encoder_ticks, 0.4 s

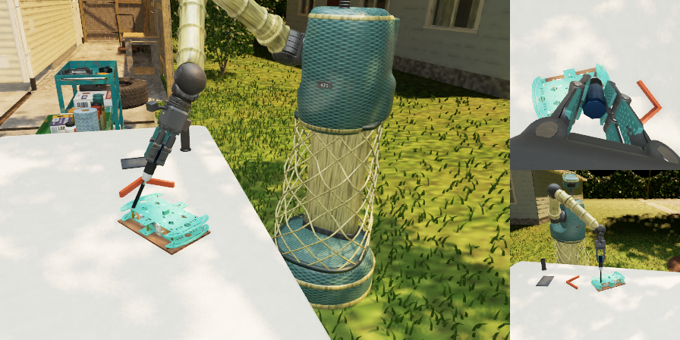R joints 125 18 28 88 99 46 99, 929 -229 199, 39 -26 -88, -64 -77 -6, 26. Torso joints 632. Base. Camera 1685 488 599, -81 -43 -40, -48 88 3
3469,2256,2370,3050,3175,2577,3176,26,632,0,0,2048

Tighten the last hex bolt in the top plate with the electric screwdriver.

3470,2260,2377,3044,3190,2588,3157,0,632,0,0,2048
